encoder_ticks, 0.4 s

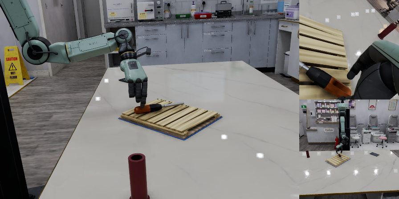R joints -21 9 91 -37 -93 77, 570 64 73, 0 0 -100, 50 -87 0, 25, tips 19 25 149, 20 87 150, 8 52 89, -13 48 79. Torso joints 721. Base. Camera 870 -999 445, -23 92 -32, 97 22 -5
1804,2150,3085,1629,988,2925,25,19,25,149,20,87,150,8,52,89,-13,48,79,721,0,0,2048

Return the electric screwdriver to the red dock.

1805,2146,3049,1630,1023,2950,24,19,26,149,19,87,150,8,52,89,-13,48,79,721,0,0,2048
